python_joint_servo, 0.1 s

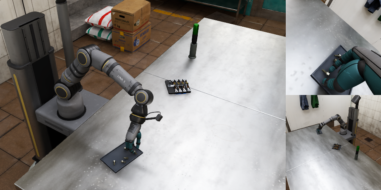R joints -10 28 -17 83 -30 67 105, 536 -128 22, 12 2 -99, -12 -99 -3, 10, tips 13 23 104, 13 55 105, 6 37 62. Torso joints 309. Base. Camera 998 -835 949, -41 68 -61, 85 52 1
arm.servo_j([-0.167, 0.496, -0.300, 1.449, -0.521, 1.174, 1.833])
arm.gripper.move(0.010)
arm.move_thumb(0.013, 0.023, 0.104)
arm.move_index(0.013, 0.055, 0.105)
arm.move_middle(0.006, 0.037, 0.062)
torso.move(0.309)
base.move(0.000, 0.000, 0.000)

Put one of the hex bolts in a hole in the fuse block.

arm.servo_j([-0.165, 0.525, -0.311, 1.415, -0.503, 1.219, 1.881])
arm.move_thumb(0.013, 0.024, 0.104)
